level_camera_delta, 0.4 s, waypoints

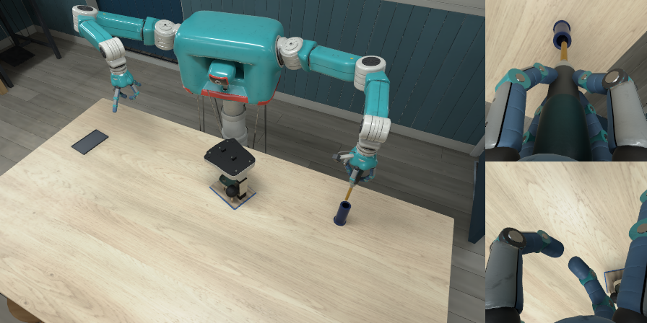R -471 780 1065, 0 100 0, 96 0 -29, 12, tips 0 -13 111, 90 0 114, 0 13 111, -96 0 108. L 360 808 672, 2 100 4, -80 -1 60, 22, tips 0 17 122, 20 0 123, 0 -18 122, -15 0 122. Base. Camera 1079, -1 74 67, 100 1 0

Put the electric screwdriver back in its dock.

R500499501500500500501t500499500i504500496m500500500r500500501 L502505499499500500485t500478486i468500478m500532478r531500477 B501500500
